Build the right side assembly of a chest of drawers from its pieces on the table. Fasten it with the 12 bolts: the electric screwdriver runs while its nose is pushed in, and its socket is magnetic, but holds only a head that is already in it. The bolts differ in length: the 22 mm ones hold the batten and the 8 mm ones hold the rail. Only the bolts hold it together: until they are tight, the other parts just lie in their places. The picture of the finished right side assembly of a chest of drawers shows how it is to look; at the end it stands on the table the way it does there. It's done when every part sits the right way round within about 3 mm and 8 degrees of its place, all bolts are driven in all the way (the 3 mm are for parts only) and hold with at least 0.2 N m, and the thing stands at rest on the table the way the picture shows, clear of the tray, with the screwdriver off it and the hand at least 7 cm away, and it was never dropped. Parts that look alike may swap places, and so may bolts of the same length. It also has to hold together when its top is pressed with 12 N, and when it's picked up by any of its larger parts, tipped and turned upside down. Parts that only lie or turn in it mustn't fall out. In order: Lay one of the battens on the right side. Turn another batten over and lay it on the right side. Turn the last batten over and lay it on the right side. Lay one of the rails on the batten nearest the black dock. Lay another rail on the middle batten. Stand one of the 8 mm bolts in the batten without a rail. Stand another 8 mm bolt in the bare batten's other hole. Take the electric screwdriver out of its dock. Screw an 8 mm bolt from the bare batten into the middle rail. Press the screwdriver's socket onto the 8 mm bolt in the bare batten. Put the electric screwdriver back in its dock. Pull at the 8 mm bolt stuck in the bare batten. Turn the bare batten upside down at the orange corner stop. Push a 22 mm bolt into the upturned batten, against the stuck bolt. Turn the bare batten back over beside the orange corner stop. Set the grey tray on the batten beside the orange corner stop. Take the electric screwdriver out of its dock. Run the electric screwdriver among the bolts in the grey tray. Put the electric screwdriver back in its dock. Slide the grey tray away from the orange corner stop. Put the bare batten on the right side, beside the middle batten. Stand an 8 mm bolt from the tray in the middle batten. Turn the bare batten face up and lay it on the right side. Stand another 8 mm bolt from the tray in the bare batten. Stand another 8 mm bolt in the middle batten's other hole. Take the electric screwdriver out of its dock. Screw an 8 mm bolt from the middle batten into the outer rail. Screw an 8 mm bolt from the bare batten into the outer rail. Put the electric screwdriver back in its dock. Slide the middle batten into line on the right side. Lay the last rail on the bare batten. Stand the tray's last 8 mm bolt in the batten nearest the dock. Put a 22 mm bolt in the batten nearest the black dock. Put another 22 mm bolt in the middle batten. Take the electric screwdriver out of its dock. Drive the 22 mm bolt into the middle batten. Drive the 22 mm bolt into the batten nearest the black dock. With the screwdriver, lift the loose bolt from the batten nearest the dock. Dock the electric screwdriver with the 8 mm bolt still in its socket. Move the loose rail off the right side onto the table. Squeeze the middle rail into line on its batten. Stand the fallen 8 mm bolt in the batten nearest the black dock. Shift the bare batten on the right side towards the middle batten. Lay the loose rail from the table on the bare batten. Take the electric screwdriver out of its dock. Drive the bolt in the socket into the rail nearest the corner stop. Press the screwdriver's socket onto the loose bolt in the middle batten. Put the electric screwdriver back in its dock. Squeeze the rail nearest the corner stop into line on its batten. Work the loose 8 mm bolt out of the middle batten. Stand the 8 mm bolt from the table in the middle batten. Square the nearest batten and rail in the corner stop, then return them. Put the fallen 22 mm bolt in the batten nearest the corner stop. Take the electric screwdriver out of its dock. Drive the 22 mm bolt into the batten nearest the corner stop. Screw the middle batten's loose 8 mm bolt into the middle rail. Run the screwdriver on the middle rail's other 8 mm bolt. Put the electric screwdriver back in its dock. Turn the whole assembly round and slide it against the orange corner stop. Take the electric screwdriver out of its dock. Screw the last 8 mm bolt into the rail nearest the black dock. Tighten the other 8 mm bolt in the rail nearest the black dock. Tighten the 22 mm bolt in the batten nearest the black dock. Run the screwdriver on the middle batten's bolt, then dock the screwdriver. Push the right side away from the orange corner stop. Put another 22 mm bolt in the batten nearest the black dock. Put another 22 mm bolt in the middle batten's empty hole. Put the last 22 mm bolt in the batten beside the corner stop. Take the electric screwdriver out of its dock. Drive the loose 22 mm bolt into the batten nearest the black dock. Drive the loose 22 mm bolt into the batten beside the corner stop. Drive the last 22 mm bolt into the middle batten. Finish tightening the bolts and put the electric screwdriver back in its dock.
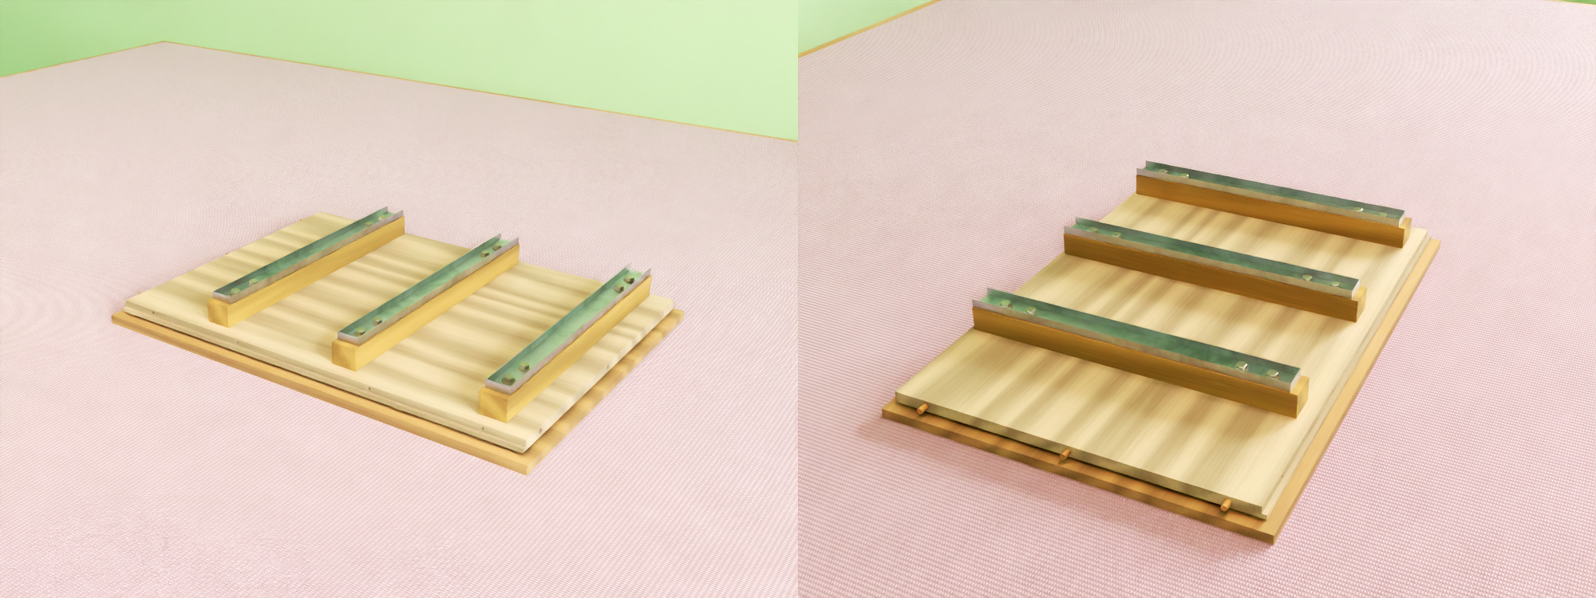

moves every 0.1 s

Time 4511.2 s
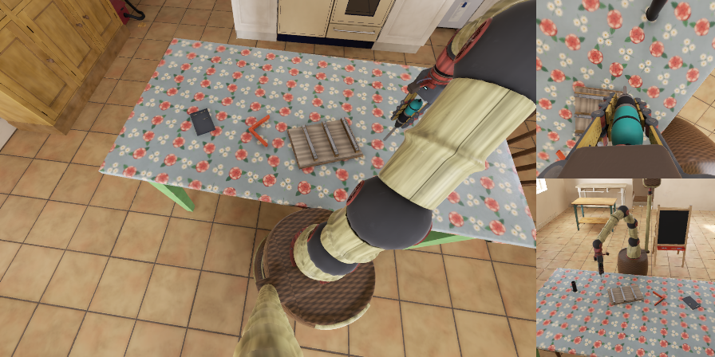C566 R627654378499600498537498407034e571540303

R550489497500505499500
R551489496500505499500
R552490496500505499500
R553490496500505499500
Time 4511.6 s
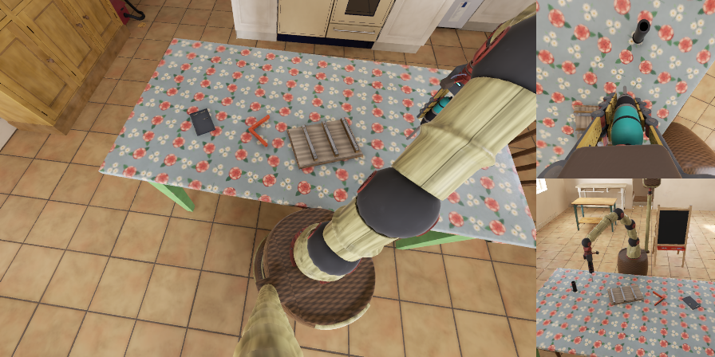C566 R649650377499600498530498405034e582545307

R551490497500504499500
R550491497501504499500
R547493497501504498500
R543495497500503498500
